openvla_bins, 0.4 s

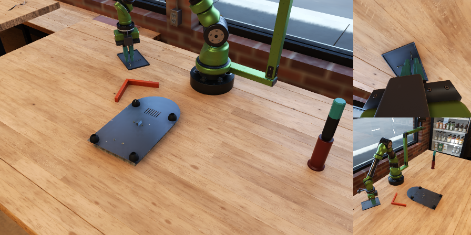R -199 -251 1398, 1 77 63, -96 18 -21, 11. Camera 720, 0 -77 -63

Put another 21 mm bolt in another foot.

127 133 135 128 128 128 30
